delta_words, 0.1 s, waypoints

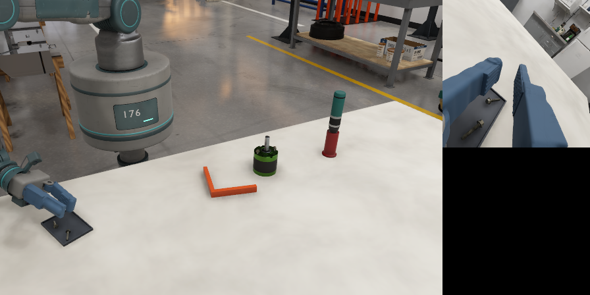R -365 552 664, 87 20 -46, -37 -35 -86, 22. Base. Camera 635, 0 50 87, 100 -1 0

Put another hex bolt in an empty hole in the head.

R down 8 near 1 tipaway 8 cw 19 tipright 7 B500499500
